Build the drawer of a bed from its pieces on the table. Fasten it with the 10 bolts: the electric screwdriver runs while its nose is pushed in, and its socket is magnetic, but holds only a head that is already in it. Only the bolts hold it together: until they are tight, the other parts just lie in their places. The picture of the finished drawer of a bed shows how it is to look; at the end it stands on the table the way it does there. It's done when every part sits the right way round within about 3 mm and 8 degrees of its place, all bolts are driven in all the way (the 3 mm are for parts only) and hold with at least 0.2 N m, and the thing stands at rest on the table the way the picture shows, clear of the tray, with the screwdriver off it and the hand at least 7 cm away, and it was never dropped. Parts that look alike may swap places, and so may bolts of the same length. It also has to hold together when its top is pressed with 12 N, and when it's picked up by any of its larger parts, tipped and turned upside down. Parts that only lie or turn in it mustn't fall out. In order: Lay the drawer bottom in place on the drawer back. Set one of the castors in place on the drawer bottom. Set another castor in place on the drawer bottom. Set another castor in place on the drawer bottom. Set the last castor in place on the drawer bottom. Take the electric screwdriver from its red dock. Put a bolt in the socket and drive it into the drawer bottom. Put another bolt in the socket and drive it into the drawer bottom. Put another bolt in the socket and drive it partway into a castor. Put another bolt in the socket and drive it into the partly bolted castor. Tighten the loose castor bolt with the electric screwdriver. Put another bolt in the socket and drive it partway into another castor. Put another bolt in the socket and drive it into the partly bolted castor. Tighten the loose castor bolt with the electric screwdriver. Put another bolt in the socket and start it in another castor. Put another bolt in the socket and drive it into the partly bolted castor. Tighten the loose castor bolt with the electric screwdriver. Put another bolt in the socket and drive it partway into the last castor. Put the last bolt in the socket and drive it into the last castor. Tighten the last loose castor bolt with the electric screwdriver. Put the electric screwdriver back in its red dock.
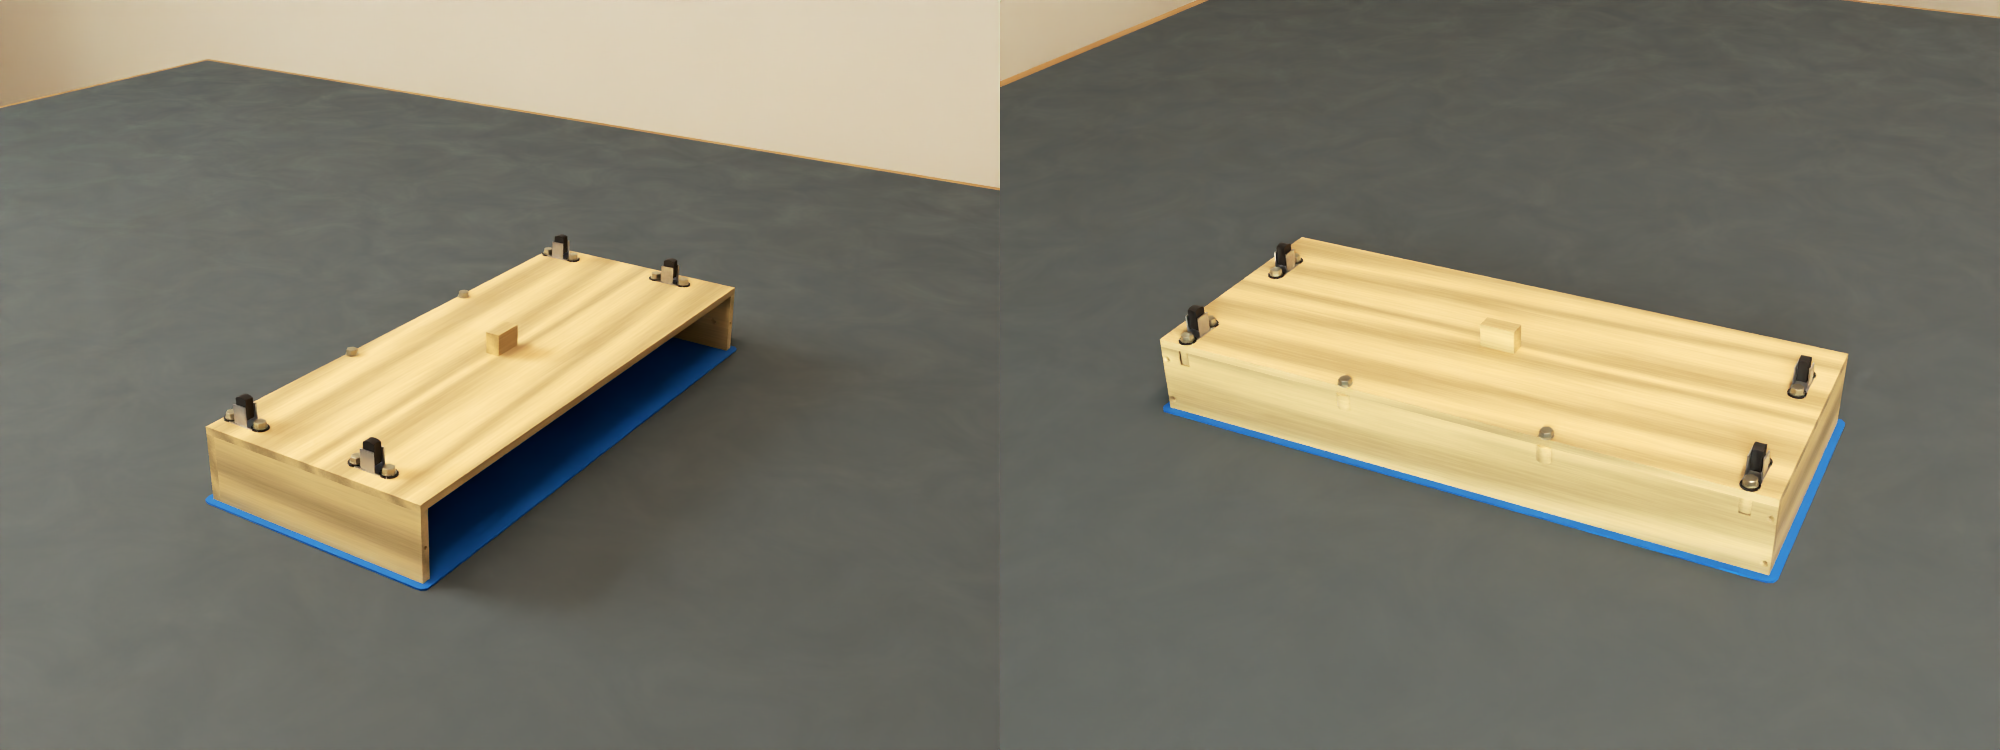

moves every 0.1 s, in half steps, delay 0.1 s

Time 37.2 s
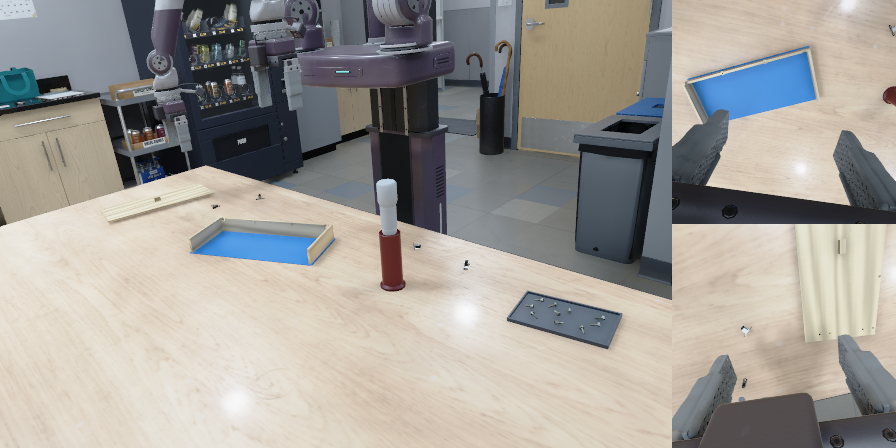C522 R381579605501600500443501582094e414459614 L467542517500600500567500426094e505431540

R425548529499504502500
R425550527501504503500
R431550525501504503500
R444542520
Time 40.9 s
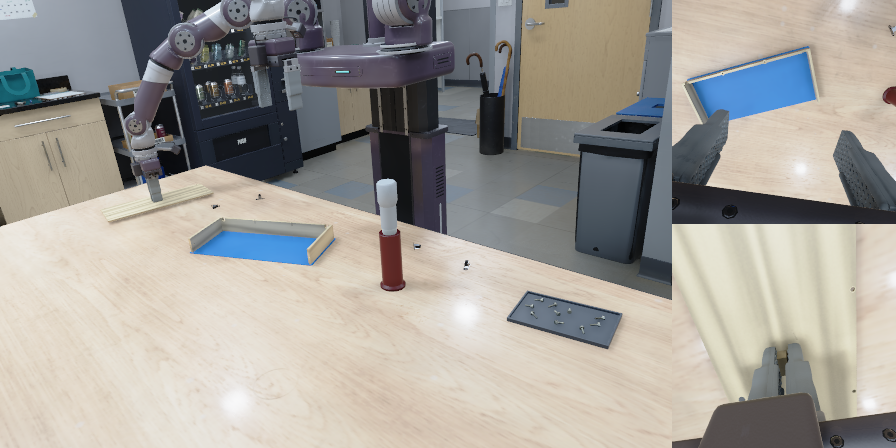C522 R353618614499600500447500585007e399508621 L467542517501600500567500426094e505431540

hold
hold
hold
hold
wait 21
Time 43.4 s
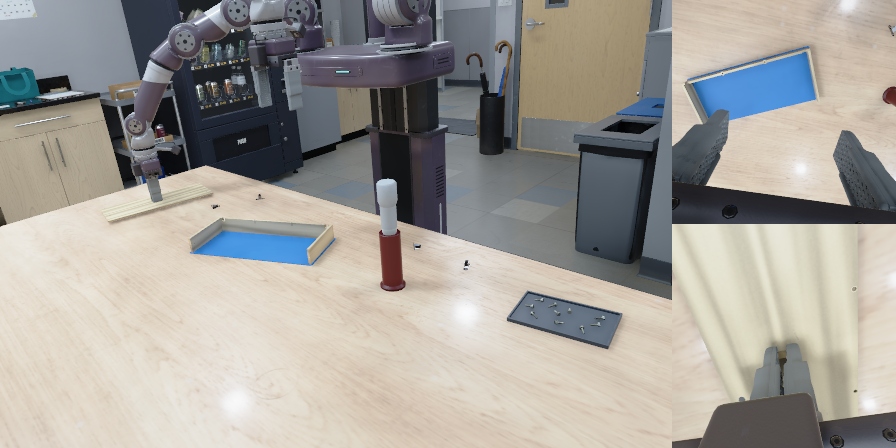C522 R353618614500600500447500585007e399508620 L467542517501600500567500426094e505431540

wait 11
R504490502 L505506494
R504478502 L511516485
R501462498 L516532475
R502446496 L520546463
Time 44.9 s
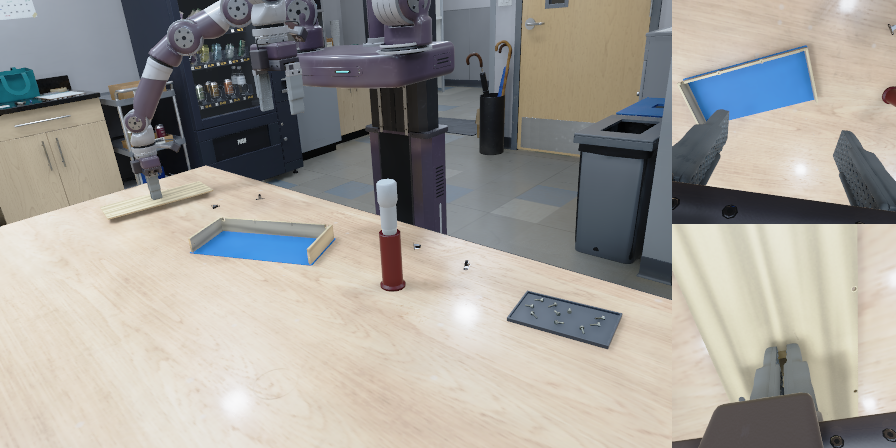C522 R353615614500600500447500585007e399506621 L469545514501600500567500426094e504432539

R503436493501502498500 L526560450
R510436487501504498500 L530568441
R523446475500508496500 L533574440
R537460460502514492500 L533578445
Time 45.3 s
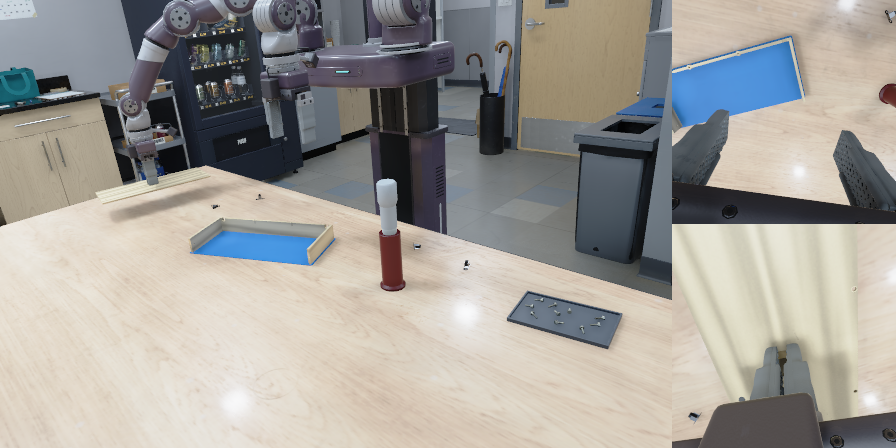C522 R354603612500600500449500586007e399494619 L473559503501600501567500426094e500440528

R552476442504518491500 L533580445
R562488430505520489500 L534584443
R569496429505522489500 L532574447
R573498430506522492500 L528560456
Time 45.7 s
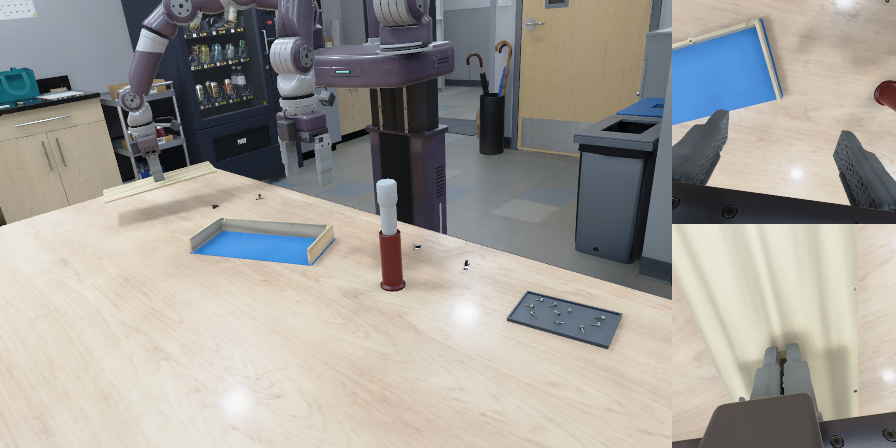C522 R365599599507600503461500592007e402487611 L480577491501600501567500426094e498454514

R573498430508522493500 L520542467
R571498430507520494500 L512526479
R571502425506518496500 L504512491
R570502418507518499500
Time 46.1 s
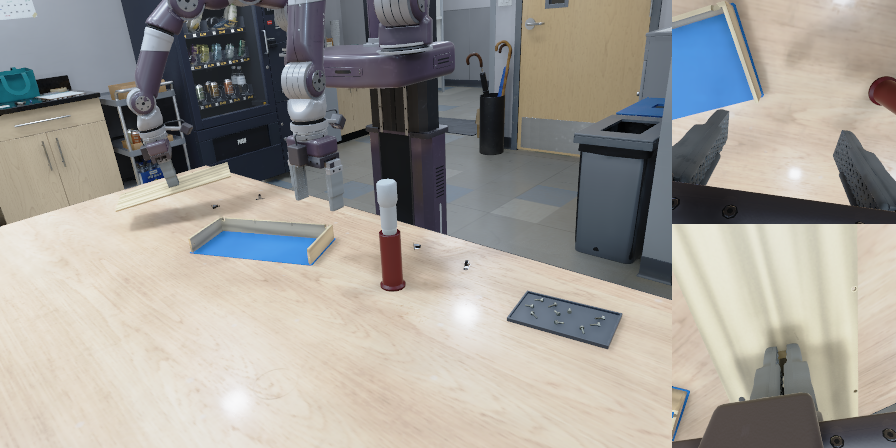C522 R381599583512599508477495597007e408484599 L483586485501600501567500426094e499464507

R572500419506520501500
R574498422506520501500
R573496424505518503500
R568496426505518504500
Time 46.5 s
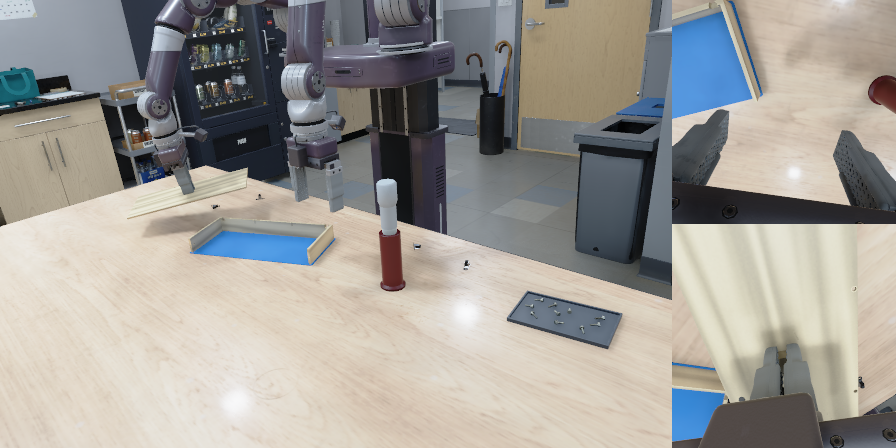C522 R396599566512599512491489599007e417484585 L483586485501600500567500426094e499464507

R565496427502518505500 L502498501
R565496427499516506500
R565498427498518508500
R569502424498520508500
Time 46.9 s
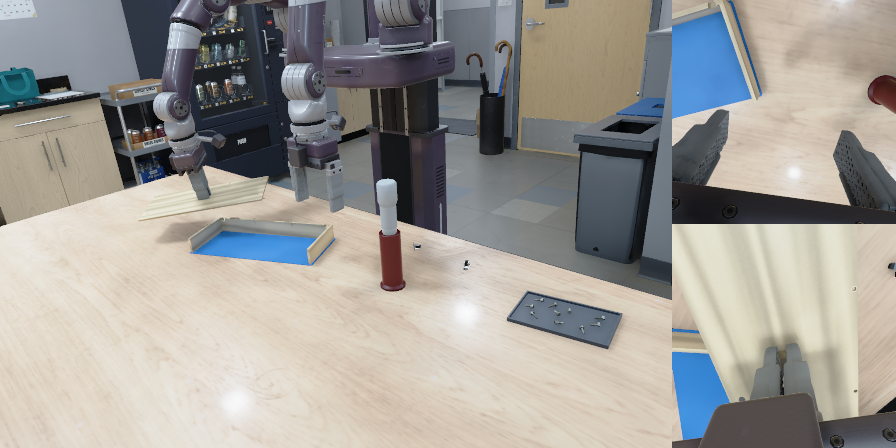C522 R410598549509599512505487599007e428484574 L483586485501600500567500426094e499464507

R570502422497520507500
R568500422494520508500
R566500421491522509500
R564502422489524508500
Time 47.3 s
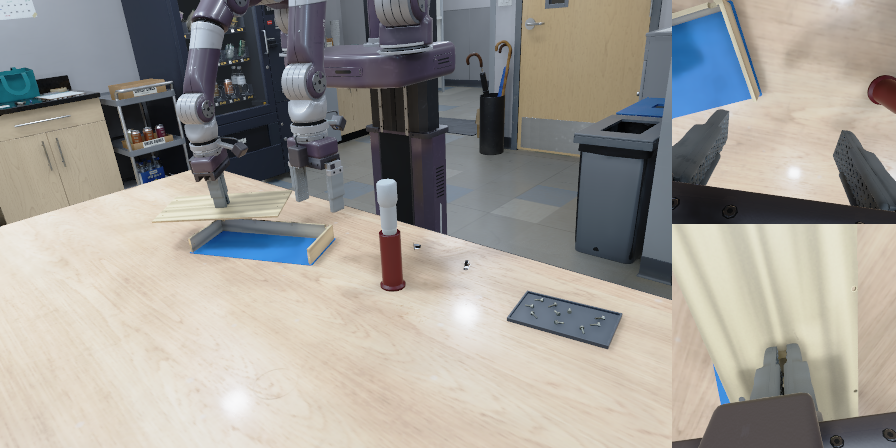C522 R425599532503599510522490597007e440486565 L483586484501600500567500426094e499464507

R560504429488520506500
R557508436489516504500
R547512447493512501500
R538516458496508500500
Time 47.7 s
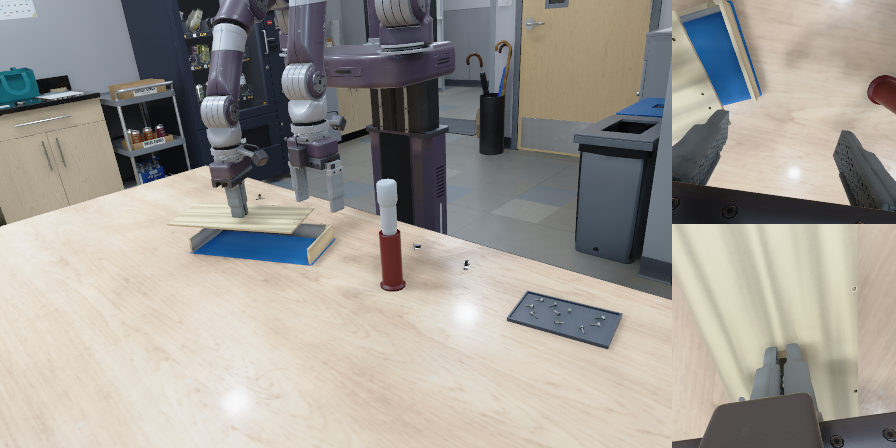C522 R437601517500600503536497593007e451490559 L484586484500600500567500426094e499464507

R524516472496504500500
R514512484
R507506494
hold
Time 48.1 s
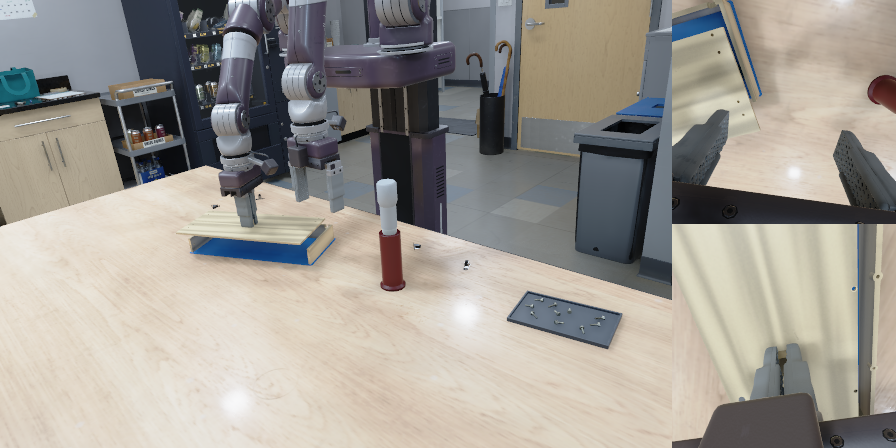C522 R442604511500600501539499592007e455496557 L483586484500600500567500426094e499464507

L501498503
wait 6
R500498504
R503498508
R505500513
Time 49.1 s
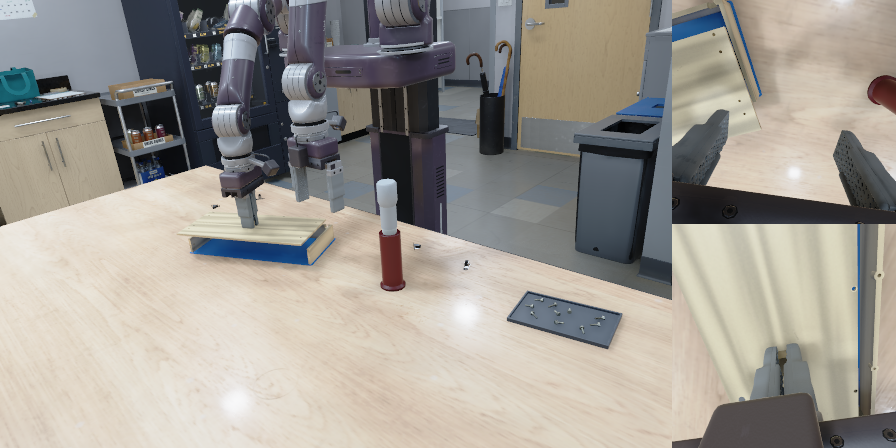C522 R442605512500600501538499592007e455496557 L484586484500600500567500426094e499464507

R508502519500502500500
R510502525
R510506527
R507508523
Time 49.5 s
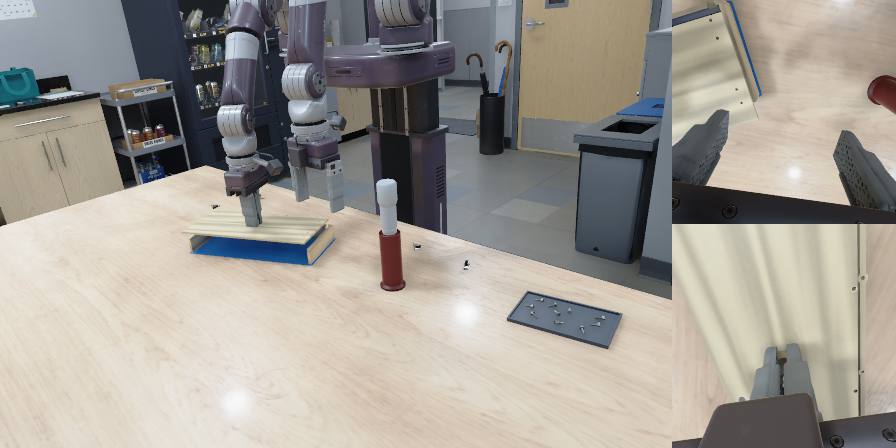C522 R444606516500600501539499592007e455494558 L484586484500600500567500426094e499464507

R506510516
R503508508
hold
hold
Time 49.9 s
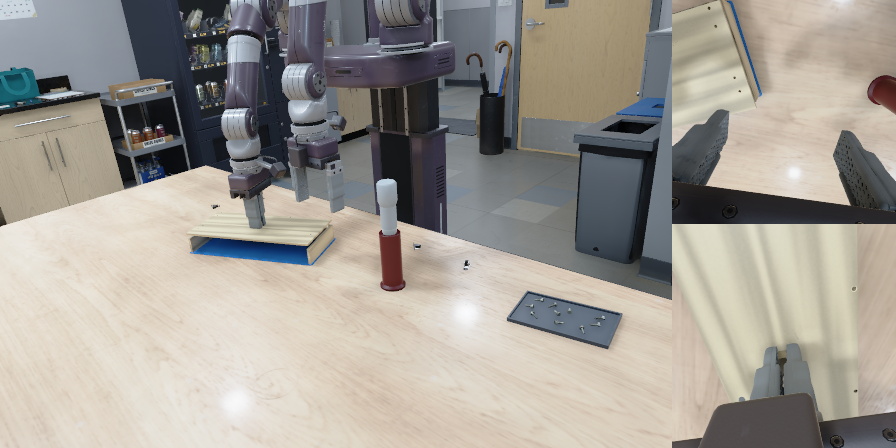C522 R445608518500600501539499592007e456494558 L484586484500600500567500426094e499464507

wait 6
R500500504
R501502507
R500504509
R501504507
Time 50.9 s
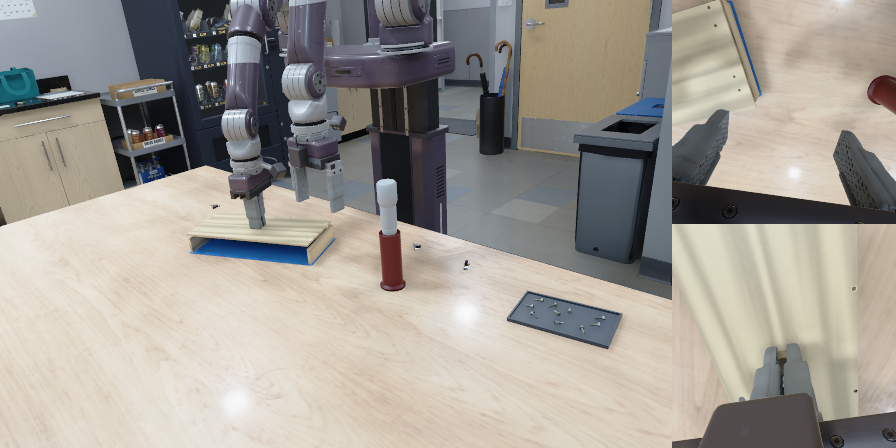C522 R445608519500600501539499592007e456495558 L484586484500600500567500426094e499464507

R502504505
R503504504
R500504504
R498504504
